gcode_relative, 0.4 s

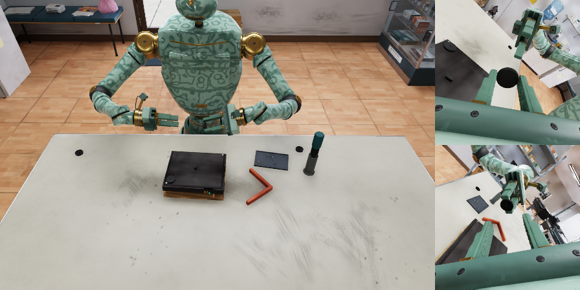R 498 -71 246, 0 99 -11, 47 10 88, 50. L 500 52 232, 1 -95 -30, -86 -16 48, 35. Base. Camera 1437 124 991, -73 -2 -68, -3 100 0

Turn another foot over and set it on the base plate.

T1 G91 G1 X-10.2 Y-85.7 Z-31.1 A-15.3 B-5.0 C2.0 S49.5
T2 G91 G1 X-0.3 Y26.6 Z-42.8 A28.9 B0.4 C0.1 S28.0
